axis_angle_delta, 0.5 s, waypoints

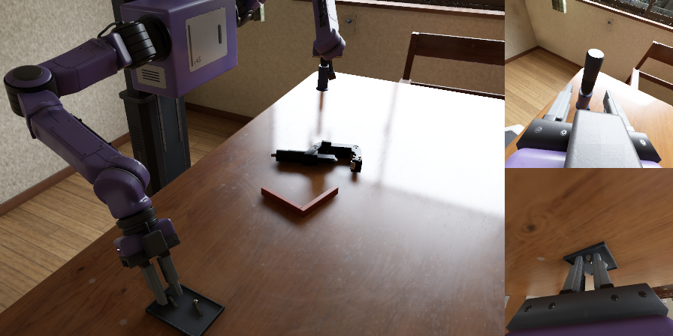R 487 -657 21, 51 -18 -84, 34 94 0, 19. L 362 371 154, -35 84 -40, 92 39 0, 59. Camera 880 -1028 600, -43 73 -53, 87 50 -1

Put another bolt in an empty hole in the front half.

right position: 0.1 0.0 0.0; gripper: 1.4
left position: 0.0 0.0 0.0
